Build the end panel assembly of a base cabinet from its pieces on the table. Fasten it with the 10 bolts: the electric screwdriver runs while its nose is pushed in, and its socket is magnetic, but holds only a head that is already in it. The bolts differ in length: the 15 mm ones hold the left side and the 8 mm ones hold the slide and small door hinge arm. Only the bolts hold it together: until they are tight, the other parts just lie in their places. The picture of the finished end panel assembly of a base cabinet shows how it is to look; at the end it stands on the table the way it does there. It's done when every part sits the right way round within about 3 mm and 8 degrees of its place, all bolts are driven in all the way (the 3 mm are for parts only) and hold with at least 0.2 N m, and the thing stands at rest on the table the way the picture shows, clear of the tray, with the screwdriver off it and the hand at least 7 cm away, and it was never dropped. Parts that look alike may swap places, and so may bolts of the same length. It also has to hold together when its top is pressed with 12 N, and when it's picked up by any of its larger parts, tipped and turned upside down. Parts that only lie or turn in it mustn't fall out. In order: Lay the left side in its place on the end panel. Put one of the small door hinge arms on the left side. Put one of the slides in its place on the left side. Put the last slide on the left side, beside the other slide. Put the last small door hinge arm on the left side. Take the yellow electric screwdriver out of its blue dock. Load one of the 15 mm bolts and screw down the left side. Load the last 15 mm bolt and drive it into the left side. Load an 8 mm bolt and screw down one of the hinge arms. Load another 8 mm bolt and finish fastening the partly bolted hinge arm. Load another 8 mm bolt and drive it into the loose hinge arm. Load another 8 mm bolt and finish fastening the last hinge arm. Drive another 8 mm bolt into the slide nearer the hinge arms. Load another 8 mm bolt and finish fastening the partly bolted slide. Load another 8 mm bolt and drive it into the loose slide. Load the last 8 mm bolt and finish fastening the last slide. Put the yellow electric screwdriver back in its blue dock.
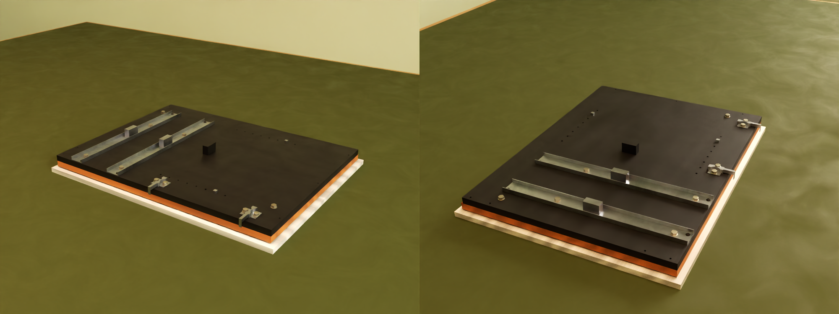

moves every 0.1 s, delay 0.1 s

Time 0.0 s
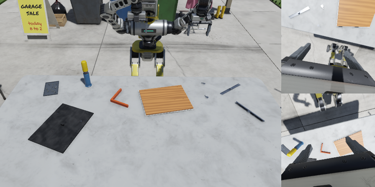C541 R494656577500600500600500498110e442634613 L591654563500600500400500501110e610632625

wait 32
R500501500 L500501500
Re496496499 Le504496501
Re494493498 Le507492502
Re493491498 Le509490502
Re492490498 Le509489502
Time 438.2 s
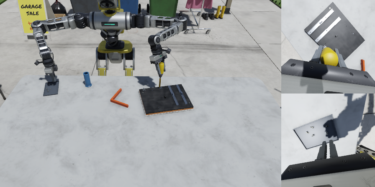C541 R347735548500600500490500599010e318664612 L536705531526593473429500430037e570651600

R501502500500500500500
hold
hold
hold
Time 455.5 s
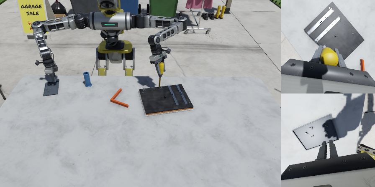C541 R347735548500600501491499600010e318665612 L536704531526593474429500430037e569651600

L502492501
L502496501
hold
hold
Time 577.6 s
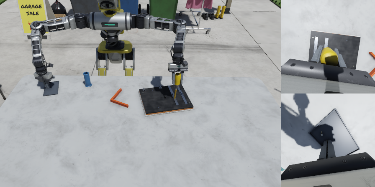C541 R335744540500600500598500478002e320662604 L557706503503593463400500491037e567654594

hold
hold
hold
hold
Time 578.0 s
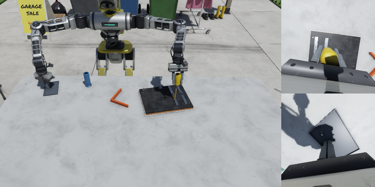C541 R335744540500600500598500478002e320662604 L557706503503593463400500491037e567654594

hold
hold
hold
hold
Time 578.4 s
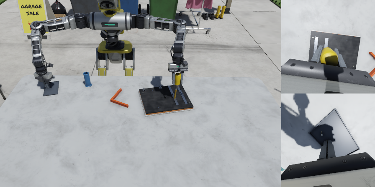C541 R335744540500600500598500478002e320662604 L557706503503593463400500491037e567654594

L500499501
hold
L499500501
L499501501
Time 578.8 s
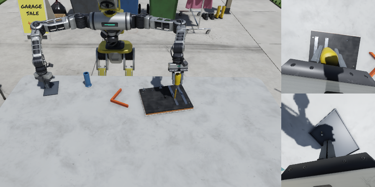C541 R335744540500600500598500478002e320662604 L557706503503593463400500491037e567654595

L500502501
L500503501
L500504501
L501505501
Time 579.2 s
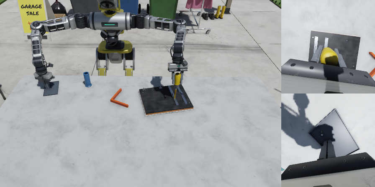C541 R335744540500600500598500478002e320662604 L557706503503593462400500491037e568654595

L501505502
L501505501
hold
hold
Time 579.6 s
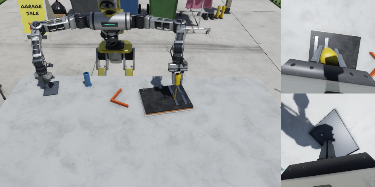C541 R335744540500600500598500478002e320662604 L558706504504593463400500491037e568654595

L499504500
hold
hold
hold
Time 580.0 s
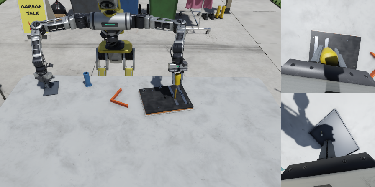C541 R335744540500600500598500478002e320662604 L558706503504593462400501491037e568654595

L499504501
hold
L499505500
hold
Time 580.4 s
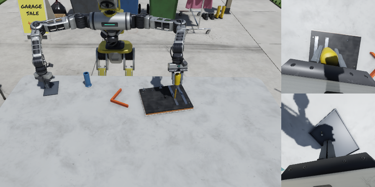C541 R335744540500600500598500478002e320662604 L557706504504593463400501491037e568654595

hold
hold
hold
hold
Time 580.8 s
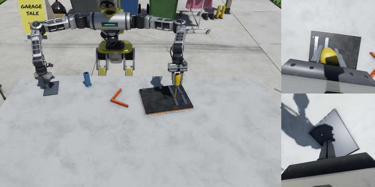C541 R335744540500600500598500478002e320662604 L557706503504593463400501491037e568654595

L500505500
hold
hold
hold
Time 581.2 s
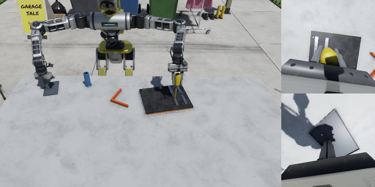C541 R335744540500600500598500478002e320662604 L557706503504593462400501491037e568654595

L499505501
hold
hold
hold
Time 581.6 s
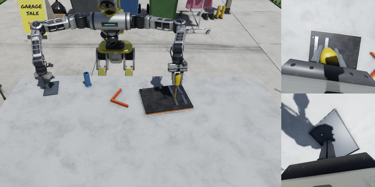C541 R335744540500600500598500478002e320662604 L557706504504593462400501491037e568654595

hold
hold
hold
hold
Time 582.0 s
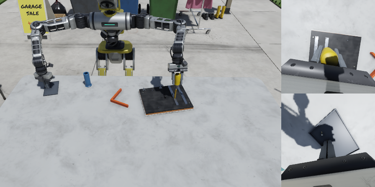C541 R335744540500600500598500478002e320662604 L557706504504593462400501491037e568654595

hold
hold
hold
L500502500
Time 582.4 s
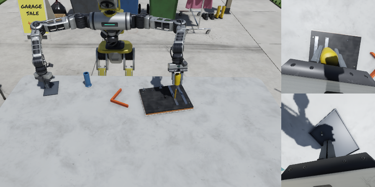C541 R335744540500600500598500478002e320662604 L557706504504593462400501491037e568654595

L500500499
L499499499
L499497500
hold
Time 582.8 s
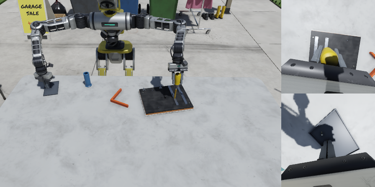C541 R335744540500600500598500478002e320662604 L557706503504593463400500491037e568654595

hold
hold
hold
hold
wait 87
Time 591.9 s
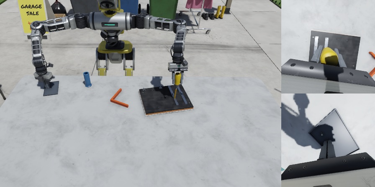C541 R335744540500600500598500478002e320662604 L557705503503593463400500491037e568654595

hold
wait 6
L500497499
L500495499
L499493500
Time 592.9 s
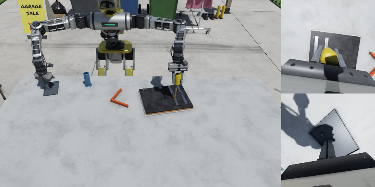C541 R335744540500600500598500478002e320662604 L558705503503593463400500491037e568654595

L499492500
L500492499
L501492498e499494499
L501492498
